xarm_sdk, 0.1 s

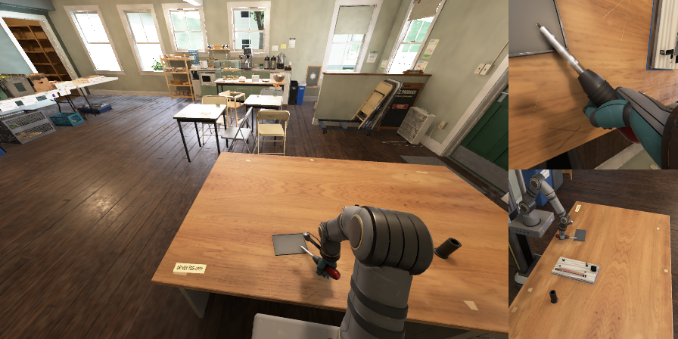R 317 -40 27, -59 36 -72, 31 -73 -61, 0, tips 31 55 85, 17 30 60, 4 29 59. Base. Camera 26 170 732, 80 11 -59, 13 -99 0
arm.set_servo_cartesian([317.4, -39.5, 26.8, -139.7, 18.4, 37.9])
arm.set_gripper_position(0)
arm.move_thumb(30.6, 55.3, 84.5)
arm.move_index(16.6, 29.8, 59.7)
arm.move_middle(4.4, 28.7, 59.4)
base.move(0.0, 0.0, 0.0)

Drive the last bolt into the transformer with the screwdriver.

arm.set_servo_cartesian([327.3, -31.2, 26.5, -139.8, 18.5, 37.8])
arm.move_thumb(28.7, 60.6, 81.9)
arm.move_index(17.5, 36.7, 44.6)
arm.move_middle(4.2, 38.7, 46.4)
base.move(0.0, 0.2, 0.0)
